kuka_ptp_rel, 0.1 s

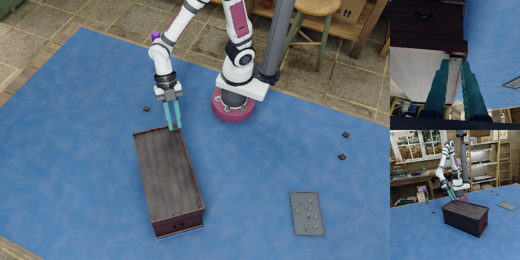R joints 44 8 134 31 52 -133, 284 -107 168, 38 33 -86, -65 76 1, 17. Camera 835 221 1068, -51 -24 -82, -42 91 0

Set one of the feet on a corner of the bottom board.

PTP_REL {A1 0.12, A2 -0.13, A3 0.16, A4 -0.03, A5 0.04, A6 -0.12}
GRIP(0.0)
